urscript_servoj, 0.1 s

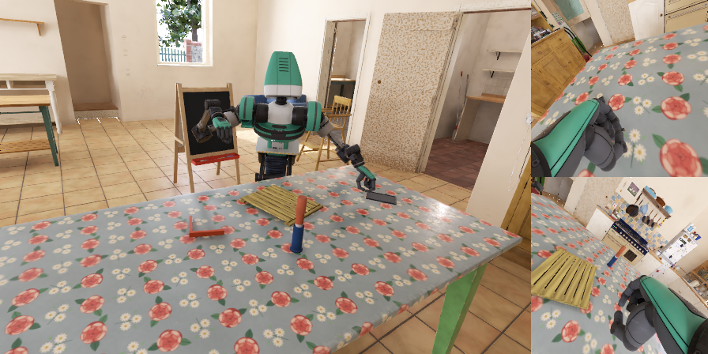R joints 53 54 -11 113 75 -79 -1, 552 -241 1009, 21 14 -97, 79 55 25, 1, tips 18 35 106, 18 59 108, 6 44 74, -10 40 66, -21 39 59. L joints 20 45 4 110 16 -93 79, 528 456 802, 22 -12 -97, -34 -94 3, 0, tips 18 -41 105, 19 -54 107, 6 -45 63, -10 -43 56, -22 -42 51. Torso joints 169. Base. Camera 1931 0 1424, -92 -3 -38, -6 100 6
servoj([0.9268, 0.9486, -0.1896, 1.9743, 1.3122, -1.3746, -0.0180]) # right
rq_move(251) # right
set_thumb([0.018, 0.035, 0.106]) # right
set_index([0.018, 0.059, 0.108]) # right
set_middle([0.006, 0.044, 0.074]) # right
set_ring([-0.010, 0.040, 0.066]) # right
set_little([-0.021, 0.039, 0.059]) # right
servoj([0.3501, 0.7847, 0.0648, 1.9120, 0.2798, -1.6318, 1.3795]) # left
rq_move(255) # left
set_thumb([0.018, -0.041, 0.105]) # left
set_index([0.019, -0.054, 0.107]) # left
set_middle([0.006, -0.045, 0.063]) # left
set_ring([-0.010, -0.043, 0.056]) # left
set_little([-0.022, -0.042, 0.051]) # left
set_torso([0.169])
set_base([0.000, 0.000, 0.0000])

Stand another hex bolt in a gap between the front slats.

set_thumb([0.018, 0.034, 0.106]) # right
set_ring([-0.010, 0.041, 0.065]) # right
servoj([0.3539, 0.7750, 0.0472, 1.9292, 0.3237, -1.5879, 1.3174]) # left
set_thumb([0.019, -0.045, 0.103]) # left
set_index([0.020, -0.050, 0.104]) # left
